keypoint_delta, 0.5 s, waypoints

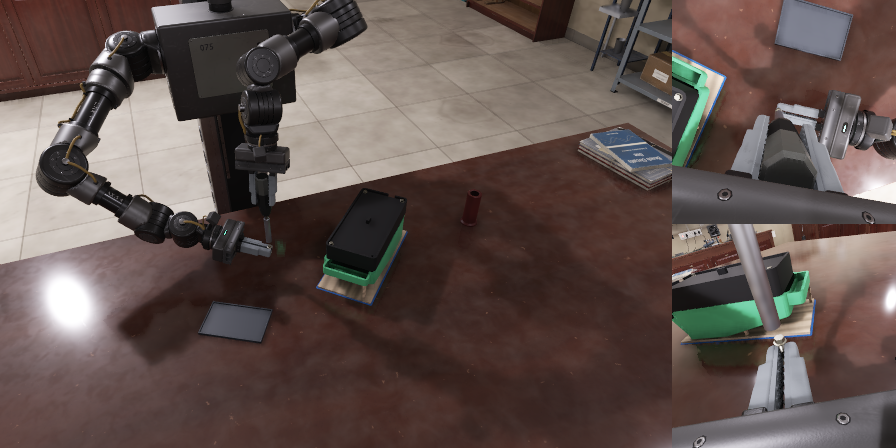R -173 848 915, 97 19 -16, -16 0 -99, 4. L -164 686 910, -4 97 -24, -99 0 17, 29. Base. Camera 922, 0 64 77, 100 0 0

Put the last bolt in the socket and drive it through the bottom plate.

R500500500499500496501500505 L501507498527500495470500505 B500500500
